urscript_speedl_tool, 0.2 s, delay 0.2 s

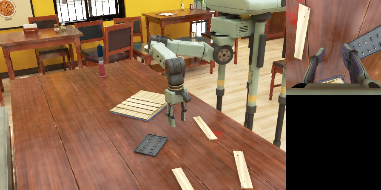R 120 614 1154, 4 100 2, -85 5 -53, 52. Base. Camera 690, -2 39 92, 100 5 0

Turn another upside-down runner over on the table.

speedl(in_tool([0.073, -0.187, 0.008, -0.08, 0.02, 0.55]), a=5)
rq_move(144)
set_base([0.000, 0.000, 0.00])
